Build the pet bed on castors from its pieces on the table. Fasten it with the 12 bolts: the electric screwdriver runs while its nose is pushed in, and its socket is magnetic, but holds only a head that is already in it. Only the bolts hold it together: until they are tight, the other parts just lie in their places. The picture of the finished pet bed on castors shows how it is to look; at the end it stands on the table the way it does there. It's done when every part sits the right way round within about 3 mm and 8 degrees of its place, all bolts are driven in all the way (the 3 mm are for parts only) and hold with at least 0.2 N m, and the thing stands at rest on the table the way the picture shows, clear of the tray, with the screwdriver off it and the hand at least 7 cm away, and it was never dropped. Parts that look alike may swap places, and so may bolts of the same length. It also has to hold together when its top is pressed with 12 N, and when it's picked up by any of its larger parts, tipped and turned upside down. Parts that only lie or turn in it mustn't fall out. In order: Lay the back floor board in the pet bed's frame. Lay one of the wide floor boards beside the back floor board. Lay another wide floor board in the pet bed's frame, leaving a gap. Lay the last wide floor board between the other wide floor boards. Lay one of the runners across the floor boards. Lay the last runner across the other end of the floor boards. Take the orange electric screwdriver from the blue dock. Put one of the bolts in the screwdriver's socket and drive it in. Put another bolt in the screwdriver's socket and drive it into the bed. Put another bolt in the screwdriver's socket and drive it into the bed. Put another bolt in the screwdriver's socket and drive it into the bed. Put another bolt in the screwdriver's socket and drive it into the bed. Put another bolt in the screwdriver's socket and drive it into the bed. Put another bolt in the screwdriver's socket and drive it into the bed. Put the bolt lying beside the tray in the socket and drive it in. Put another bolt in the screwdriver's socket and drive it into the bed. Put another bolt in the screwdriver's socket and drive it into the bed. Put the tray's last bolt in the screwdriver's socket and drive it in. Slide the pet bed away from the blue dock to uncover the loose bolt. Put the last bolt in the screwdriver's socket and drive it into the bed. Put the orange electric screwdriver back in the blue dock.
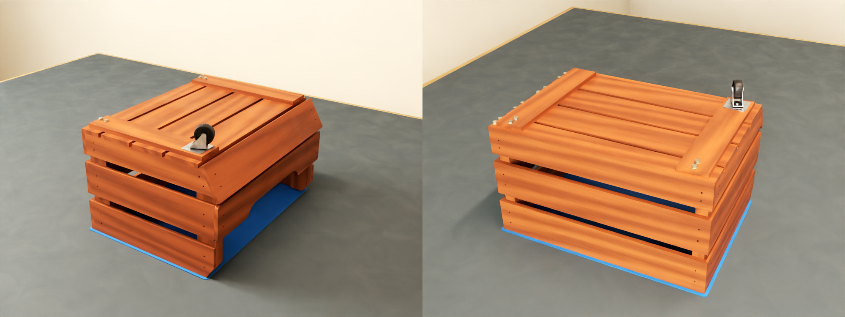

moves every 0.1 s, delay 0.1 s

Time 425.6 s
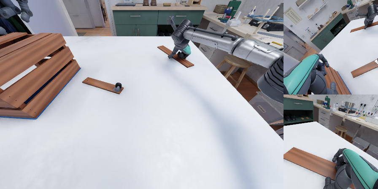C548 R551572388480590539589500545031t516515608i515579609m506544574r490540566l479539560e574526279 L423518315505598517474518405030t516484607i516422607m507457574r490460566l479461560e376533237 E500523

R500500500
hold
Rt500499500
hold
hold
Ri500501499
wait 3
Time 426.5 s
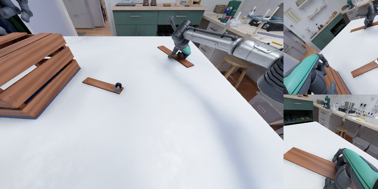C548 R551572388480590539589500545032t516514609i516579609m506544574r490540566l479539560e573526279 L423518315505598517474518405030t516484607i516422607m507457574r490460566l479461560e376533237 E500523

Ri500500501
hold
Rt500500501
Ri500499500
hold
hold
hold
hold
hold
hold
Rt499500500
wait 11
Rt501504498i501495499
Rt500502500i500498500
Rt500504499i500496499m500500497r500500498l500500498
Rt500504500i500496499r500500497l500500497
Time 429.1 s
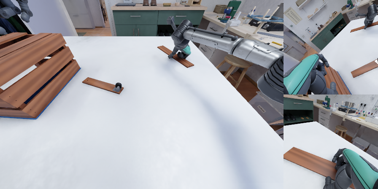C548 R551572388480590539589500545029t516516608i516577609m506544574r490540566l479539560e573526279 L423518315505598517474518405030t516484607i516422607m507457574r490460566l479461560e376533237 E500523

Rt500503500i500498499m500500497
Rt501504498i501497498m500500497r500500497l500500497
Rm500500497r500500497
Rt501506498i501496499m500500497l500501498
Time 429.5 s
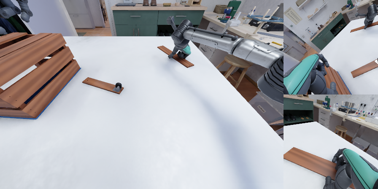C548 R551572388480590539589500545028t516517607i516576608m506544570r490540562l479539556e573526279 L423518315505598517474518405030t516484607i516422607m507457574r490460566l479461560e376533237 E500523

Ri501494499m500500497r500501498
Rm500500497r500501498l500501498
Rt500506498i501493498m500500497r500501497
Rm500500497l500501498
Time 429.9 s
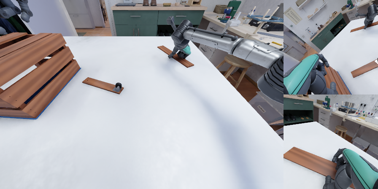C548 R551572388480590539589500545027t517518607i517576608m506544566r490541559l479540554e573526279 L423518315505598517474518405030t516484607i516422607m507457574r490460566l479461560e376533237 E500523

Rm500501498r500501498l500501498
Rm500501498r500501498
Rl500501499
Rr500501499
Rt499506498
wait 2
R500499500
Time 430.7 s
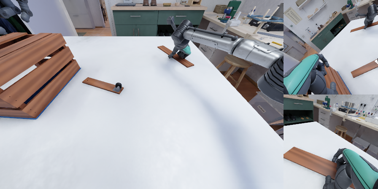C548 R551572388480590539589500545028t517518607i517577608m506545563r490543556l479542551e573526279 L423518315505598517474518405030t516484607i516422607m507457574r490460566l479461560e376533237 E500523

R500497500
R500493500
R500488499
R500482499
R500479500
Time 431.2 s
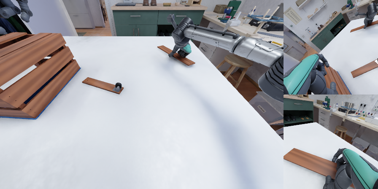C548 R551569388480590539589500545028t516518607i517577608m506545563r490543556l479542551e573524279 L423518315505598517474518405030t516484607i516422607m507457574r490460566l479461560e376533237 E500523

R500482500e497490499
R500488500
R500493499
hold
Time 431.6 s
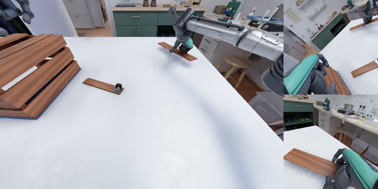C548 R551563388480590539589500545028t516518607i517577608m506545563r490543556l479542551e573522279 L423518315505598517474518405030t516484607i516422607m507457574r490460566l479461560e376534237 E500523

hold
hold
R500499500
hold
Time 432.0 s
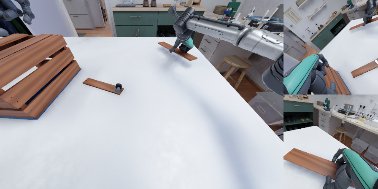C548 R551563388480590539589500545028t516518607i517577608m506545563r490543556l479542551e573522279 L423518315505598517474518405030t516484607i516422607m507457574r490460566l479461560e376534236 E500523

hold
hold
hold
hold
hold
hold
hold
hold
hold
hold
hold
hold
hold
Rt500506498
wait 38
R499497498500500501500
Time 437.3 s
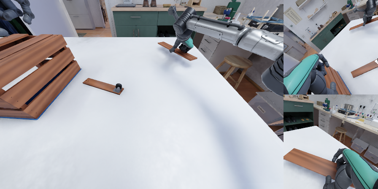C548 R551563388480590539589500545028t516518607i517577608m506545563r490543556l479542551e572522279 L423518315505598517474518405030t516484607i516422607m507457574r490460566l479461560e376534236 E500523

R498492494501501504500
R496485488502502508500
R494477479502503513500
R492471473503503518500
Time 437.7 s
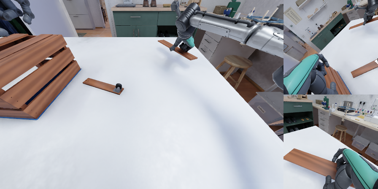C548 R549558384472587541590509543028t516518607i517577608m506545563r490543556l479542551e580520277 L423518315505598517474518405030t516484607i516422607m507457574r490460566l479461560e376534236 E500523

R490469469504503521500
R488472467504504522500e536495480
R487478464503504524500
R486485463503504525500
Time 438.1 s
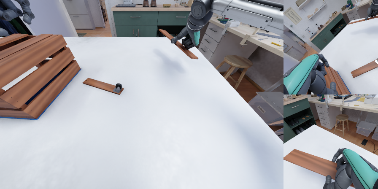C548 R543546370450571549586533539028t516518607i517577608m506545563r490543556l479542551e595519269 L423518315505598517474518405030t516484607i516422607m507457574r490460566l479461560e376534236 E500523

R486490462504504526500
R485494462505504526500e532511474
R485501461504504526500t501506498
R485509462504504526500
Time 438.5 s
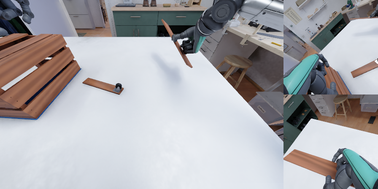C548 R537543355432546557571560537028t517518607i517577608m506545563r490543556l479542551e608523258 L423518315505598517474518405030t516484607i516422607m507457574r490460566l479461560e376534236 E500523

R485516463504504525500
R486519467504504522500
R489515476502502516500t499506498e512523483
R493509485501501510500e505532491
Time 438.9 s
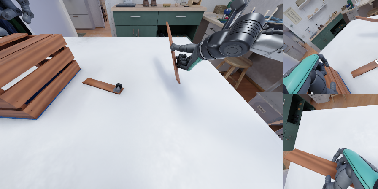C548 R531548342425521563553577537027t517518607i517577608m506545563r490543556l479542551e616532249 L423518315505598517474518405030t516484607i516422607m507457574r490460566l479461560e376534237 E500523

R497505493501500505500
R500502497e500512498
hold
hold
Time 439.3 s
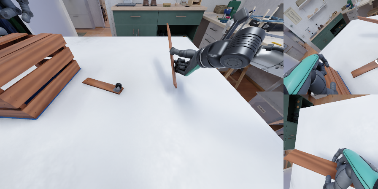C548 R530549340425517563549578538027t517518607i517577608m506545563r490543556l479542551e616538247 L423518315505598517474518405030t516484607i516422607m507457574r490460566l479461560e376533237 E500523

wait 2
R500500500
hold
R500498499 L500497499
R499491498e496505499 L500491498501500500500
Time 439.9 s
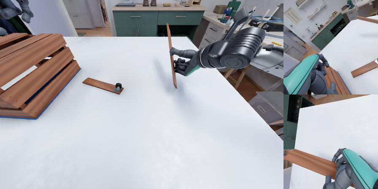C548 R530549340424517563549578538027t517518607i517577608m506545563r490543556l479542551e616538247 L423518315505598517474517405030t516484607i516422607m507457574r490460566l479461560e376533237 E500523

R499481498501500500500e493504498 L500482497
R500472498e490497495 L500473496
R500470498e488491493 L500471497e509480503
R500468499e486486491 L500468499501500500500e510477502
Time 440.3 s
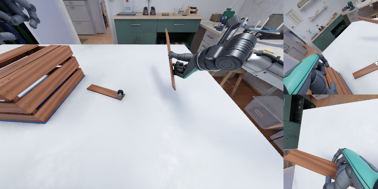C545 R530550345424516563549578539027t517518607i517577608m506545563r490543556l479542551e613550252 L423519319505598518474519405030t516484607i516422607m507457574r490460566l479461560e377537242 E500523

R500469500500501500500e484484489 L500469501e509471496
R500469501e481483488 L500469501e508466493
R500472500e478485486 L500471500e509469493
R500477500e476489485 L500476501499500500500e510474494
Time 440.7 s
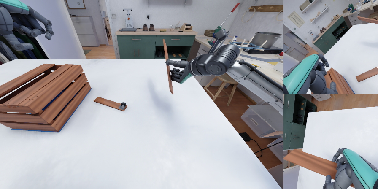C540 R530553353425516564549578539027t517518607i517577608m506545563r490543556l479542551e608559258 L423522327505598518474519405030t516484607i516422607m507457574r490460566l479461560e380540248 E500523

R500483501499500500500e474495485 L500482502e511480495
R499490502e473502486 L500490502e510489497
R500499502e474509488 L500498502e509498498
L500502502499500500500
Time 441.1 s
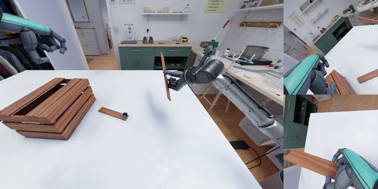C537 R530563360424517563549578538027t517518607i517577608m506545563r490543556l479542551e599575261 L423531335505598518474518405030t516484607i516422607m507457574r490460566l479461560e383549254 E500523

R500502500
R500502500499501500500
hold
hold
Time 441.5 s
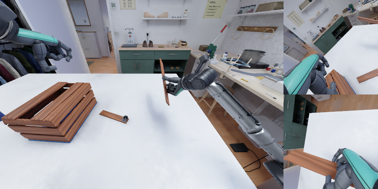C536 R530565361425517563549579537027t517518607i517577608m506545563r490543556l479542551e597577260 L423534336505599516474517405030t516484607i516422607m507457574r490460566l479461560e383551255 E500523

hold
hold
hold
hold
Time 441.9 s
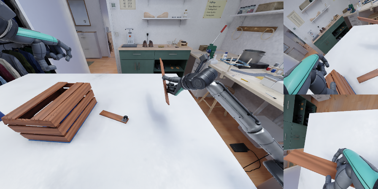C536 R530565361425517564549579537027t517518607i517577608m506545563r490543556l479542551e597577261 L423533336505598517474517405030t516484607i516422607m507457574r490460566l479461560e383551255 E500523

L500499499
hold
R500499497 L502500499501500502500
R500500492 L506502500504501504500
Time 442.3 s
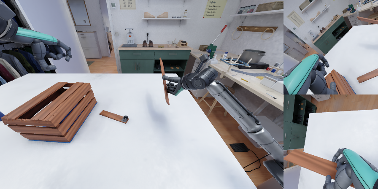C536 R530565360425517564549579537027t517518607i517577608m506545563r490543556l479542551e597577261 L423533335504598517474518405030t516484607i516422607m507457574r490460566l479461560e383551255 E500523

R500505485 L513505500507503508500
R499515477 L520509500511506514500
R499525474 L526511501514508519500
R500534476 L529513501516508521500
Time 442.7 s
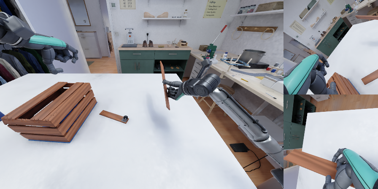C536 R530571352425517564549579537027t517518607i517577608m506545563r490543556l479542551e601580254 L430537336488594531463525411030t516484607i516422607m507457574r490460566l479461560e383553254 E500523

R500535481 L530514502517508521500
R500528487 L530516502517509521500
R500518492500499500500 L530515502517509521500
L529516501517509521500
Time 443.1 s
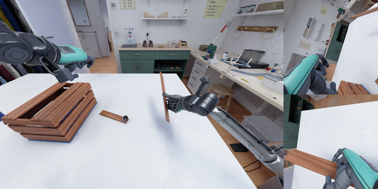C536 R530583346425517563549579537027t517518607i517577608m506545563r490543556l479542551e604584245 L442543338467576555444531423030t516484607i516422607m507457574r490460566l479461560e384556254 E500523

L529516502517509521500t500501500
R500499500 L529517502516509521500
L529516502517509520500i499500501
L528516502517509521500
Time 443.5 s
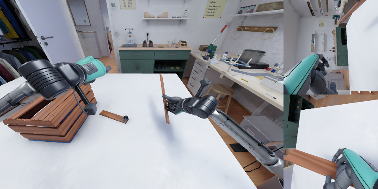C536 R530583346424517563549579537027t517518607i517577608m506545563r490543556l479542551e604584245 L454549340456548576426528439031t516485607i516422608m507457574r490460566l479461560e386562255 E500523

L527516503517509521500
L527516503517509521500
L526516503517509521500
L526516503517509521500
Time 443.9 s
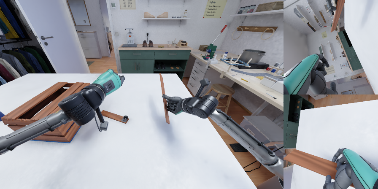C536 R530583346424517563549579537027t517518607i517577608m506545563r490543556l479542551e604584245 L465554342457514589412516455031t516485607i516422608m507457574r490460566l479461560e389568255 E500523

L526517503517508521500
L526517504517509521500e507509502
L525517505517509521500t500500501i500499500
L524516505517509521500
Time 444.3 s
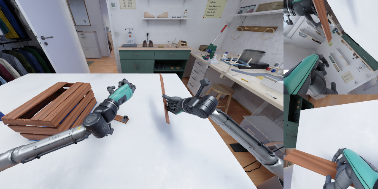C536 R530583346424517563549579537027t517518607i517577608m506545563r490543556l479542551e604584245 L477560343469480593405497468031t516485607i516422608m507457574r490460566l479461560e393572256 E500523

L524517504517509521500
L525516504517509521500
L525516505517509521500
L524515505517509521500
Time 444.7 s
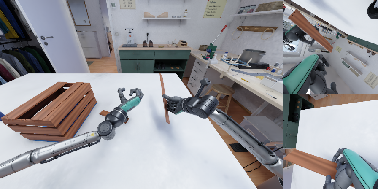C536 R530583346424517563549579537027t517518607i517577608m506545563r490543556l479542551e604584245 L488566345491451587406475476031t516485608i516421608m507457574r490460566l479461560e396576257 E500523

L524515506516509522500e508500509
L524515506516509522500
L524514507517509521500
Rt499505498 L524514507517509521500
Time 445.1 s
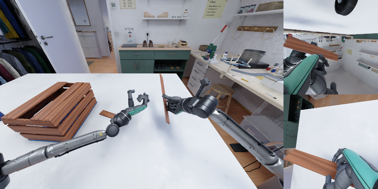C536 R530583346424517563549579537027t517518607i517577608m506545563r490543556l479542551e604584245 L499572347519433572415453479031t516485608i516421608m507457574r490460566l479461560e401577261 E500523

L524513507517509521500e511488519
L523512506516508522500
L524512506516508522500
L524512506516509521500
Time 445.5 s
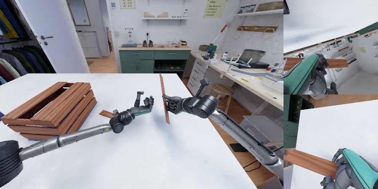C536 R530583346424517563549579537027t516519607i517577608m506545563r490543556l479542551e604584245 L510578349548429551430434474031t516485608i516421608m507457574r490460566l479461560e406572269 E500523

L524511507516509521500
L524511507516509521500
L522510506514507519500
L516506504510505514500
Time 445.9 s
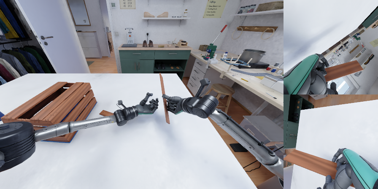C536 R530583346424517563549579537027t516519607i517577608m506545563r490543556l479542551e604584245 L521583351573437528447423465031t516485608i516421608m507457574r490460566l479461560e414563278 E500523

L510503502506503509500
L504501501503502504500
hold
hold
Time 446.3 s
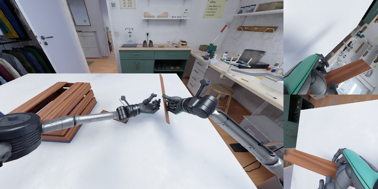C536 R530583346424517563549579537027t516519607i517577608m506545563r490543556l479542551e604584245 L524584352578442522452421462031t516485608i516421608m507457574r490460566l479461560e416560280 E500523

hold
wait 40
L502499499
L504497499499499500500
L508495498498498500500
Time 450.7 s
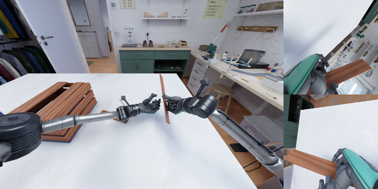C536 R530583346424517563549579537027t516519607i517577608m506545563r490543556l479542551e604584245 L525584351578442523452421462031t516485608i516421608m507457574r490460566l479461560e416560280 E500523

L511494497498497499500
L513494496499497499500
L511495497
L508495497499499500500
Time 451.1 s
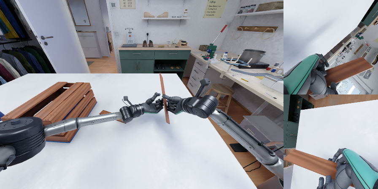C536 R530583346424517563549579537027t516519607i517577608m506545563r490543556l479542551e604584245 L529581351577441527453421462031t516485608i516421608m507457574r490460566l479461560e417564279 E500523

L507496498
L505497498
L503498499
Rt500505499
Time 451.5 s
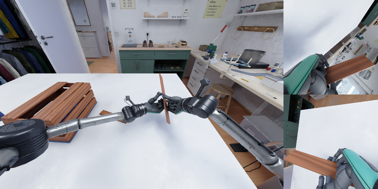C536 R530583346424517563549579537027t516519607i517577608m506545563r490543556l479542551e604584245 L531580350577442527453420462031t516485608i516421608m507457574r490460566l479461560e418565279 E500523

hold
hold
L501499500
Lr500499501
hold
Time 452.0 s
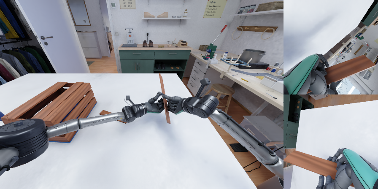C536 R530583346424517563549579537028t516518607i517577608m506545563r490543556l479542551e604584245 L531580350577442527453420462031t516485608i516421608m507457574r490460566l479461560e418565279 E500523

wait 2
Lt501496498i501505499
Ri500493499 Lt500498500i500502500r500500499
Lt500496500i500504499m500500498r500500498l500500498
Lt500496500i501505499m500500497r500500497l501500497
Li501505499m500500497r500500497
Lt500494498i501505498m500500497r500500497l501499497
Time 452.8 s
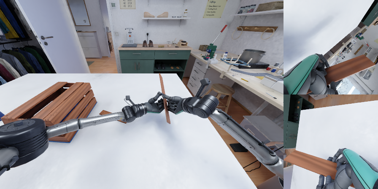C536 R530583346424517563549579537028t516518607i516576608m506545563r490543556l479542551e604584245 L531580350577442527453420462028t516483608i516424608m507457572r490459564l479461557e418565279 E500523

Lt500496498i500503499m500500497r500500497
Lm500500497r500500497l500500498
Lm500500497l500500498
Lr500499498
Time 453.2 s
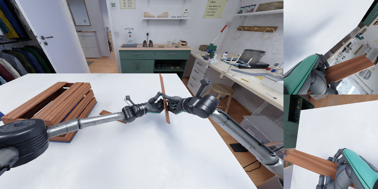C536 R530583346424517563549579537028t516518607i516576608m506545563r490543556l479542551e604584245 L531580350577442527453420462028t516483607i516424607m507457569r490459561l479460555e418565279 E500523

Lm500499498l500499499
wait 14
Lt499497499
hold
hold
hold
hold
Ri501494499
Rt500502499i500498499
Rt500499500i500501500
hold
Rt500498501i500502501
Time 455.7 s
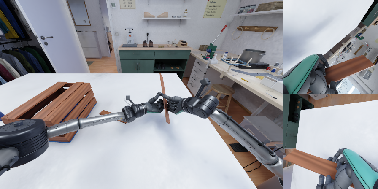C536 R530583346424517563549579537029t516517607i516577607m506545563r490543556l479542551e604584245 L531580350577442527453420462028t516482607i516423607m507456566r490458559l479459553e418565279 E500523

Rt499497502i499503502
Lt500495499i501506499
Lm500500499r500499498l500499499
Lt500494499i501507499m500500498
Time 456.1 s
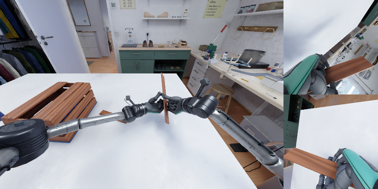C536 R530583346424517563549579537033t516514609i515580609m506545563r490543556l479542551e604584245 L532580350577442527453420462028t516482607i516424608m507456566r490458559l479459553e418565279 E500523

Lm500499497r500499498l500499498
R501500499 Lr500499498
R501499499
R502499499
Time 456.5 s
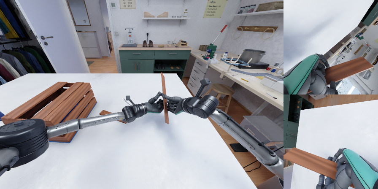C536 R530583346424517563549579537033t515514609i515580609m506545563r490543556l479542551e604584245 L532580350577442527453420462028t516482607i516424608m507455563r490457556l479458551e418565279 E500523

R506497498
R511495497i500499500m500499504r500498503l500499501
R516492496m500500506r500497504l500498505
R518490495m500500506r500498506l500499504
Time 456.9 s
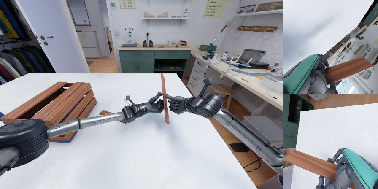C536 R534581345424517563549579537032t515514609i515579610m506544566r490541559l479540553e607582242 L532580350577442527453420462028t516482607i516424608m507455563r490457556l479458551e418565279 E500523

R516491496m500500506r500500504l500499503e514488491
R512493497t500500499m500499505r500500503l500500502
R507496499m500499504r500500504l500499504
hold
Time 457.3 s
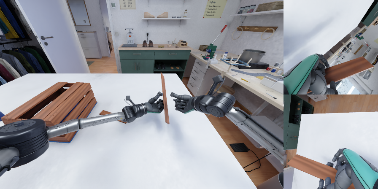C536 R539579343424517563549579537032t515514608i515579610m506544573r490540564l478540557e611578240 L532580350577442527453420462028t516482607i516424608m507455563r490457556l479458551e418565279 E500523

Rm500500501
hold
R500499499
hold
hold
R500500500
Li501507498
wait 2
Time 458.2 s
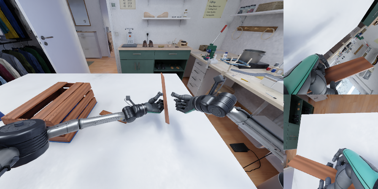C536 R539579343424517563549579537032t515514608i515579610m506544574r490540566l478539559e611578240 L532580350577442527453420462028t516482607i516424608m507455563r490457556l479458551e418565279 E500523

hold
hold
hold
hold
hold
hold
Lt501494499
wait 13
Lt500494499
hold
hold
hold
hold
hold
hold
Li501507497
hold
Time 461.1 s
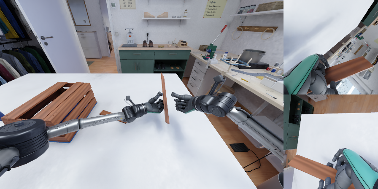C536 R539579343424517563549579537032t515514608i515579610m506544574r490540566l478539559e611578240 L532580350577442527453420462028t516482607i516424608m507455563r490457556l479458551e418565279 E500523

hold
Li501506498
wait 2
R501499500501498497500
R503497500503494493500
